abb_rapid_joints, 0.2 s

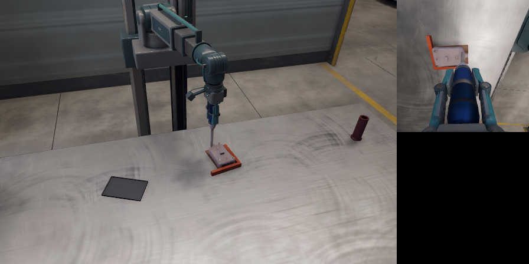R joints -11 91 69 68 0 -92 -89, 633 109 188, -1 0 -100, -99 -17 1, 33. Torso joints 670. Base. Camera 1572 -205 888, -76 21 -62, 26 97 1
MoveAbsJ [-10.7,91.4,68.8,68.5,0.1,-91.8,-89.0], vmax, fine, tool0;
g_MoveTo 32.9;
Set_torso [670.0];
Set_base [0.0,0.0,0.0];

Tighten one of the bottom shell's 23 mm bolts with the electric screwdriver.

MoveAbsJ [-10.7,90.6,69.3,68.9,0.1,-91.2,-89.0], vmax, fine, tool0;
g_MoveTo 0.4;
Set_base [0.0,-0.2,0.0];
